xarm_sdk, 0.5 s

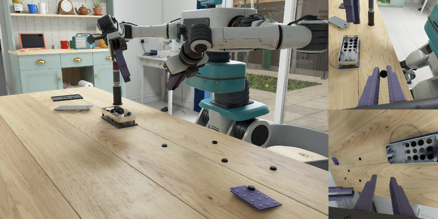R 459 12 935, -9 63 -77, -28 -76 -59, 30. L 362 209 926, -9 -77 -63, -97 -6 22, 16. Base. Camera 849 1120 1112, -43 -86 -26, -90 45 0
right.set_servo_cartesian([459.2, 11.9, 934.8, -142.4, 14.2, -9.4])
right.set_gripper_position(203)
left.set_servo_cartesian([361.8, 208.9, 925.7, 160.8, -48.4, -71.7])
left.set_gripper_position(109)
base.move(0.0, 0.0, 0.0)

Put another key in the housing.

right.set_servo_cartesian([438.4, 27.2, 995.0, -122.4, 21.7, -7.8])
right.set_gripper_position(169)
left.set_servo_cartesian([388.4, 186.7, 991.2, 134.4, -61.7, -43.4])
left.set_gripper_position(70)
